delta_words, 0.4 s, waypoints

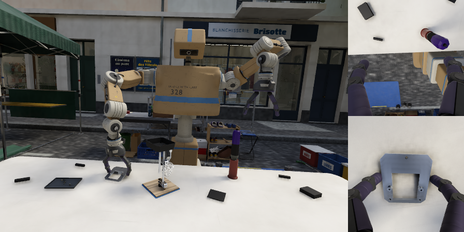R -249 389 786, 4 98 18, 97 0 -23, 83, tips 0 -49 146, 0 50 146. L 409 83 811, 0 100 0, -100 0 4, 126, tips 0 75 146, 0 -74 147. Base. Camera 409, 1 14 99, 100 -4 0

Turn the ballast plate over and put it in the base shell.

R right 0 close 20t500515500i500469497 L right 0 tipaway 0
